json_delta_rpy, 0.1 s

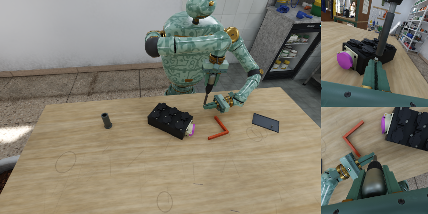R 482 7 280, 7 -1 -100, -16 -99 0, 34. L 482 19 105, 9 -99 -9, -100 -9 0, 3. Base. Camera 1116 -328 797, -69 8 -72, 12 99 1

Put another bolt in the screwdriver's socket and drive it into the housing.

{"right": {"grip": 0.22}, "left": {"position": {"x": 0.3, "y": -0.2, "z": -0.1}, "grip": 0.04}}
